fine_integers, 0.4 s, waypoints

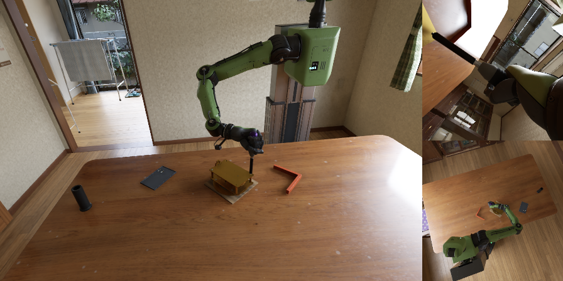R 447 -340 989, 96 26 -5, -26 96 -5, 0, tips 35 63 103, 20 37 69, 5 36 68, -9 32 63. Base. Camera 1108 -551 1440, -86 4 -51, 8 99 -6
44677,-34022,98915,-2519,16084,1690,0,3521,6319,10339,1987,3675,6869,515,3564,6834,-934,3244,6262,0,0,0

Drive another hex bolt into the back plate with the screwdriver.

44715,-34078,98670,-2451,16044,1568,0,3417,6552,10220,2173,4570,5661,547,4748,5911,-1011,4355,5181,1,-5,1
